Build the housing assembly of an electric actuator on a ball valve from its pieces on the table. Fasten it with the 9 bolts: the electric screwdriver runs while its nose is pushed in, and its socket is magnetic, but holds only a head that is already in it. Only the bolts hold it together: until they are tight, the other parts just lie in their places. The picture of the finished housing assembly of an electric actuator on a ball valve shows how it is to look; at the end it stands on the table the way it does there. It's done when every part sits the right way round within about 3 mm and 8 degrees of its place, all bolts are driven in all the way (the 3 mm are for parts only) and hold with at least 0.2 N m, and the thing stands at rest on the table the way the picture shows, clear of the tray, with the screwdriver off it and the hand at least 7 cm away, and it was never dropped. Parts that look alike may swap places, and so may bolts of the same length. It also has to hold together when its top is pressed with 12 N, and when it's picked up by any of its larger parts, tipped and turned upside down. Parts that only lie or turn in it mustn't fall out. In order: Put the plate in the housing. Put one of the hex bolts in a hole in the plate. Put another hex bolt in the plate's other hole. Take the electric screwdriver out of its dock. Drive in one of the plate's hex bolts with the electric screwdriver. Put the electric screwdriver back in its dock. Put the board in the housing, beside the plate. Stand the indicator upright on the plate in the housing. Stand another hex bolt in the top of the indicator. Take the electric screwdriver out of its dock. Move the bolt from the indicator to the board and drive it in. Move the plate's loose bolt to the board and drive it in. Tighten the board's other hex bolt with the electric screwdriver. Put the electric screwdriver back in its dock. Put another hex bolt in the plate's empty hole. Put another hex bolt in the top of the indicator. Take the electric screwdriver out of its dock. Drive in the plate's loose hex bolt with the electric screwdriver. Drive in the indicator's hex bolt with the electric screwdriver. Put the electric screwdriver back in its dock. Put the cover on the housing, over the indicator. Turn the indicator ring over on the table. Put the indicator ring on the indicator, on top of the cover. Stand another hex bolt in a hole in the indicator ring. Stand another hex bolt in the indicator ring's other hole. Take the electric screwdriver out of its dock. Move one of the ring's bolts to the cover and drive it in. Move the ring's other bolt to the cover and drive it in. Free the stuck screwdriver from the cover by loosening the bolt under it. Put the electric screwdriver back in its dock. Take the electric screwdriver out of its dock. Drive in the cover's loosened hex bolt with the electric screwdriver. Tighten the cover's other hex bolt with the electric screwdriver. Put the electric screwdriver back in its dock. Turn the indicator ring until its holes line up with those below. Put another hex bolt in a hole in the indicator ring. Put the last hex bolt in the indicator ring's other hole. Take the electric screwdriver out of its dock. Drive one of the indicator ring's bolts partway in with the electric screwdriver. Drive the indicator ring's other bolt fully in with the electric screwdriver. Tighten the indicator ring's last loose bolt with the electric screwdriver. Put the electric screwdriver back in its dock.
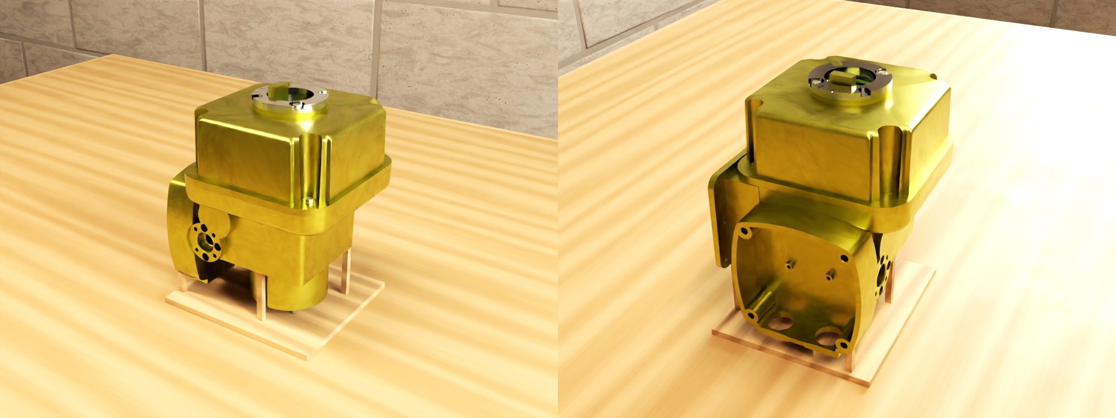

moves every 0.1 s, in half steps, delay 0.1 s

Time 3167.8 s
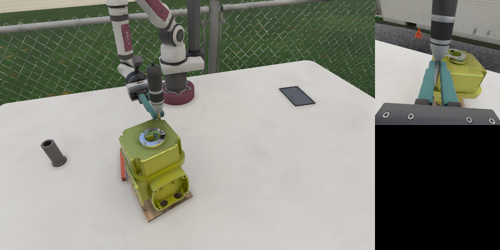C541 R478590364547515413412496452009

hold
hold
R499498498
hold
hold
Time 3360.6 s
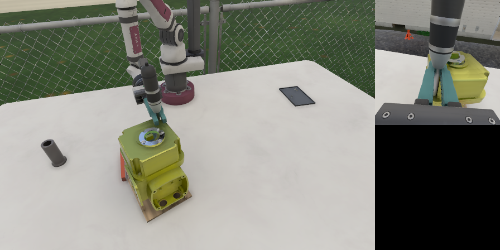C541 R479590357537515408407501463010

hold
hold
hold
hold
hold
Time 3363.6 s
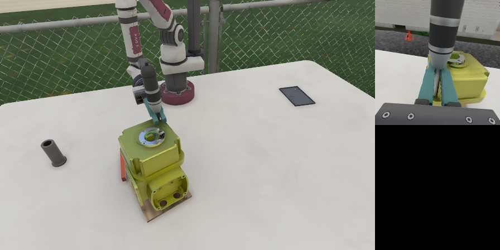C541 R479590357537515408407502463010

hold
hold
R497498499501500502500
hold
hold
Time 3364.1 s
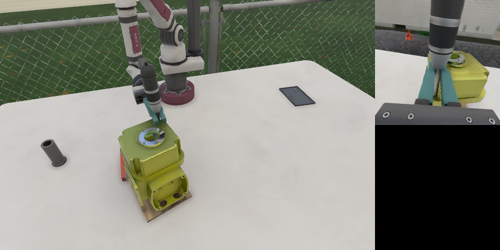C541 R479590358537515408407502463010

hold
hold
hold
hold
hold
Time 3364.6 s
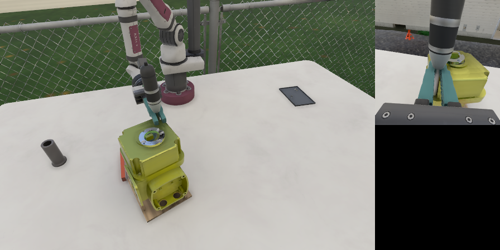C541 R479590358537515408407502463010

hold
R497496499
R497494499
hold
R497492499
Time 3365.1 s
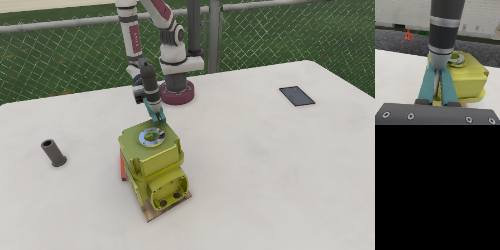C541 R479590358537516408407502463010

hold
hold
hold
hold
R500494500
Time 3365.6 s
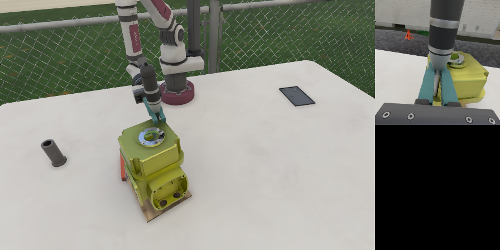C541 R479589358537515408407502463010

hold
hold
hold
hold
hold
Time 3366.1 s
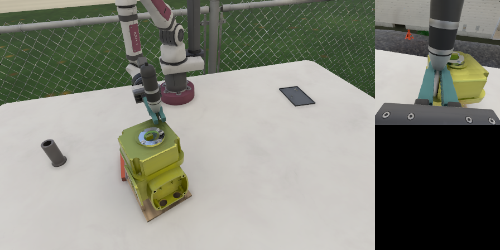C541 R479589358537515408407502463010

hold
hold
hold
hold
R500498500
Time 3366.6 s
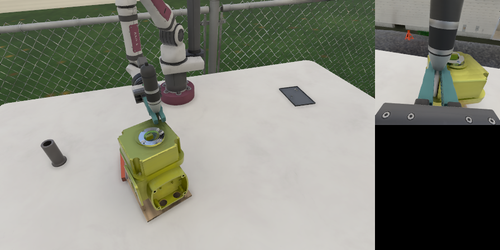C541 R479589358537515408407502463009

R500500500
R500502500
hold
R500504500
hold
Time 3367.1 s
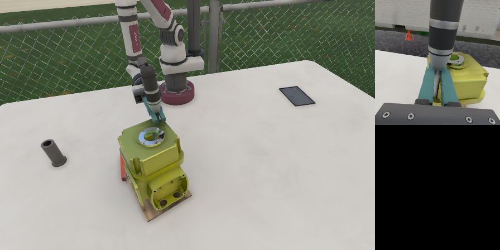C541 R479589358537515408407502463009

hold
hold
hold
hold
hold
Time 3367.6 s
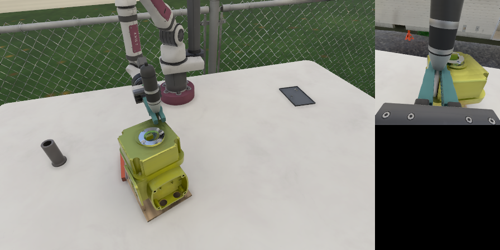C541 R479589357537515408407502463009

hold
hold
hold
hold
hold
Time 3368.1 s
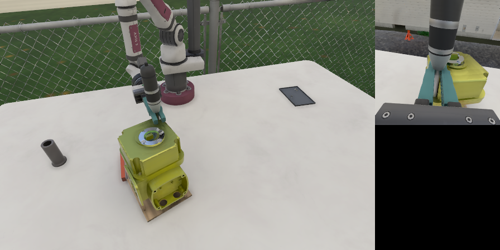C541 R479589357537515408407502463009

hold
hold
hold
hold
hold
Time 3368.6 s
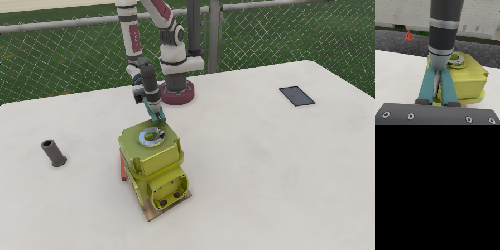C541 R479589358537515408407502463010

hold
hold
hold
hold
hold
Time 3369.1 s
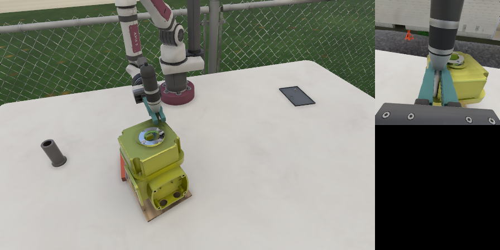C541 R479589358537515408407502463010

hold
hold
hold
hold
hold
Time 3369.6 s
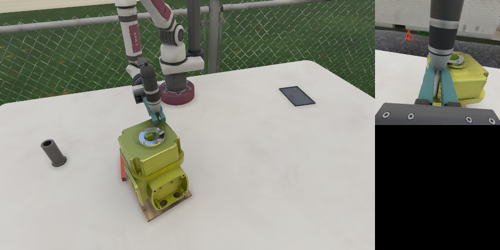C541 R479589358537515408407502463009

hold
hold
hold
hold
hold
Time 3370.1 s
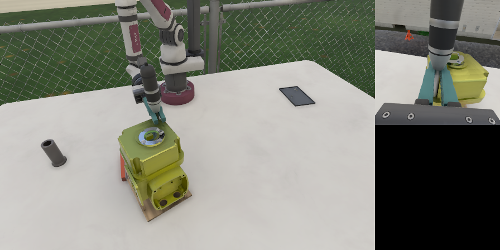C541 R479589358537515408407502463009

hold
hold
hold
hold
hold
